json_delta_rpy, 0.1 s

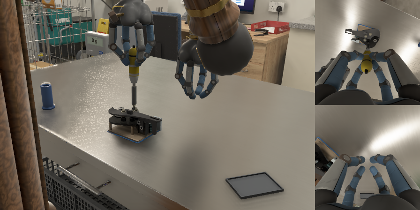R 664 -345 108, -1 0 -100, -34 -94 0, 28, tips 0 -24 179, 23 0 179, 0 23 179, -24 0 179. L 590 -150 228, 0 -3 -100, -52 85 -2, 24, tips 0 21 178, 22 -6 177, -5 -22 178, -20 5 177. Base. Camera -404 -375 488, 92 14 -37, 15 -99 1

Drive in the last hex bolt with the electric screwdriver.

{"left": {"grip": 0.04}}
